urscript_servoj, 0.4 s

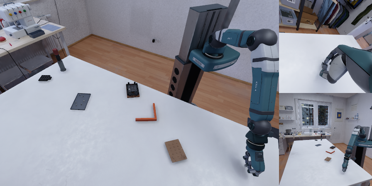R joints 24 60 82 8 1, 658 -251 25, -10 6 -99, 90 -43 -12, 1, tips 17 34 106, 18 57 108, 7 43 68. Torso joints 641. Base. Camera 660 -846 780, -63 31 -71, 43 90 2
servoj([0.4227, 1.0451, 1.4346, 0.1344, 0.0247])
rq_move(252)
set_thumb([0.017, 0.034, 0.106])
set_index([0.018, 0.057, 0.108])
set_middle([0.007, 0.043, 0.068])
set_torso([0.641])
set_base([0.000, 0.000, 0.0000])

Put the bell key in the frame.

servoj([0.4569, 1.0421, 1.3894, 0.2997, -0.2783])
rq_move(253)
set_thumb([0.017, 0.036, 0.105])
set_index([0.019, 0.055, 0.107])
set_middle([0.007, 0.043, 0.069])
set_base([0.000, 0.000, 0.0002])
